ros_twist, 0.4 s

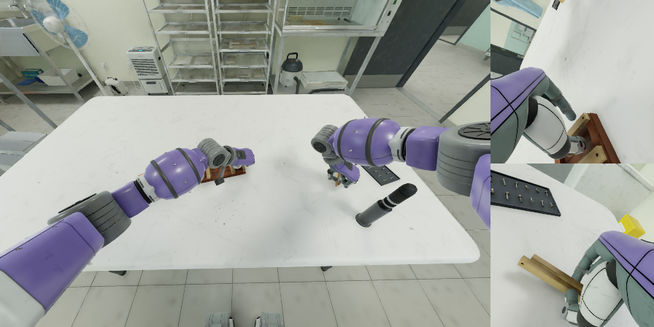R 510 -357 780, -1 -3 -100, -42 -91 3, 3, tips 18 33 107, 18 57 108, 7 45 63, -10 43 56. L 591 9 786, 43 9 -90, -26 96 -3, 14, tips 15 -26 124, 15 -68 125, 6 -43 74, -10 -40 66. Base. Head 0 50. Camera 163 0 1309, 64 0 -77, 0 -100 0

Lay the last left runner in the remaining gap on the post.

right_twist: {linear: {x: 0.000, y: 0.000, z: 0.020}, angular: {x: 0.02, y: 0.00, z: 0.02}}
right_gripper: {position: 0.000}
right_thumb: {thumb_x: 0.000, thumb_y: 0.000, thumb_z: 0.000}
right_index: {index_x: 0.000, index_y: 0.000, index_z: 0.000}
right_middle: {middle_x: 0.000, middle_y: 0.000, middle_z: 0.000}
right_ring: {ring_x: 0.000, ring_y: 0.000, ring_z: 0.000}
left_twist: {linear: {x: 0.000, y: 0.000, z: 0.005}, angular: {x: 0.00, y: 0.00, z: 0.00}}
left_gripper: {position: 0.014}
left_thumb: {thumb_x: 0.000, thumb_y: 0.000, thumb_z: 0.000}
left_index: {index_x: 0.000, index_y: 0.000, index_z: 0.000}
left_middle: {middle_x: 0.000, middle_y: 0.000, middle_z: 0.000}
left_ring: {ring_x: 0.000, ring_y: 0.000, ring_z: 0.000}
cmd_vel: {linear: {x: 0.000, y: 0.000}, angular: {z: 0.000}}
head: {pan: 0.00, tilt: 0.00}
